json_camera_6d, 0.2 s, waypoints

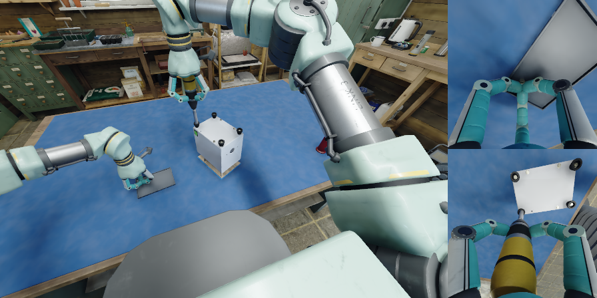R -109 -167 518, 2 65 76, 7 75 -65, 31, tips 0 -31 133, 21 8 132, -13 12 130. L -340 141 649, 0 69 73, 100 -1 1, 0, tips 0 8 133, 7 -5 133, -6 -3 133. Base. Head -19 47. Camera 573, 0 -69 -73
{"right": {"position": [-0.109, -0.167, 0.518], "rotation": [0.997, -0.067, 0.030, 0.071, 0.754, -0.653], "gripper": 0.031, "thumb": [0.000, -0.031, 0.133], "index": [0.021, 0.008, 0.132], "middle": [-0.013, 0.012, 0.130]}, "left": {"position": [-0.340, 0.141, 0.649], "rotation": [-0.011, -0.726, 0.688, 1.000, -0.009, 0.006], "gripper": 0.000, "thumb": [0.000, 0.008, 0.133], "index": [0.007, -0.005, 0.133], "middle": [-0.006, -0.003, 0.133]}, "base": [0.000, 0.000, 0.000], "head": [-0.328, 0.814]}

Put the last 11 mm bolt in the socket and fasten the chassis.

{"right": {"position": [-0.108, -0.159, 0.527], "rotation": [0.997, -0.074, 0.025, 0.072, 0.747, -0.661], "gripper": 0.016, "thumb": [0.000, -0.013, 0.125], "index": [0.000, 0.000, 0.118], "middle": [0.000, 0.000, 0.120]}, "left": {"position": [-0.340, 0.141, 0.650], "rotation": [-0.011, -0.725, 0.689, 1.000, -0.009, 0.006], "gripper": 0.000, "thumb": [0.000, 0.003, 0.130], "index": [0.001, 0.000, 0.128], "middle": [-0.001, -0.001, 0.129]}, "base": [0.000, 0.000, 0.000], "head": [-0.325, 0.814]}
